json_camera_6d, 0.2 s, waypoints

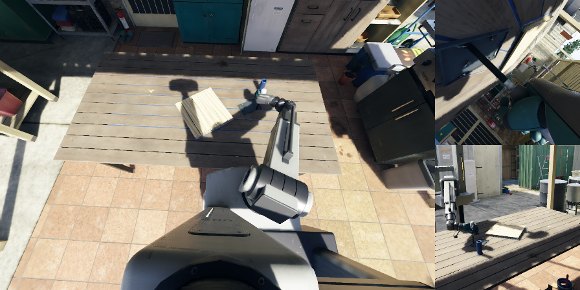R 263 -358 953, -22 -89 41, -96 28 8, 0, tips 35 65 102, 18 32 74, 5 29 74, -8 26 68, -19 27 69. Base. Camera 884, 0 -36 -93
{"arm": {"position": [0.263, -0.358, 0.953], "rotation": [0.188, 0.369, 0.910, -0.956, 0.279, 0.084], "gripper": 0.000, "thumb": [0.035, 0.065, 0.102], "index": [0.018, 0.032, 0.074], "middle": [0.005, 0.029, 0.074], "ring": [-0.008, 0.026, 0.068], "little": [-0.019, 0.027, 0.069]}, "base": [0.000, 0.000, 0.000]}

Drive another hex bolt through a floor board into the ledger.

{"arm": {"position": [0.265, -0.358, 0.953], "rotation": [0.190, 0.373, 0.908, -0.956, 0.280, 0.085], "gripper": 0.000, "thumb": [0.034, 0.067, 0.101], "index": [0.020, 0.032, 0.074], "middle": [0.005, 0.029, 0.074], "ring": [-0.009, 0.029, 0.052], "little": [-0.018, 0.027, 0.048]}, "base": [0.000, 0.000, 0.000]}
